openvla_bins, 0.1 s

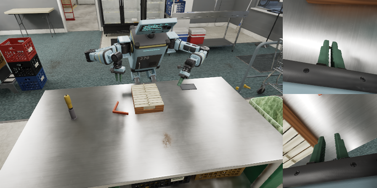R -193 -122 1407, -1 81 59, -97 -14 19, 22. L 327 -83 1435, -45 88 14, -15 -23 96, 6. Base. Camera 1681, 0 -80 -60

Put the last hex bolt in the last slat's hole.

128 128 128 128 128 128 50 118 135 115 125 109 137 0 128 128 128
